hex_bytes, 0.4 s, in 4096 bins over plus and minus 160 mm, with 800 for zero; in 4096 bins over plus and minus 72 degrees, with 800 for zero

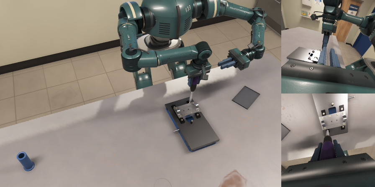R 255 892 860, -2 100 7, -93 0 -36, 34. L 394 842 928, -92 9 -39, -39 0 92, 13. Base. Camera 1091, 0 75 66, 100 0 0

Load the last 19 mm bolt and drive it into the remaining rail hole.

7F281B802800800800FFF800800800800800800E17800800800
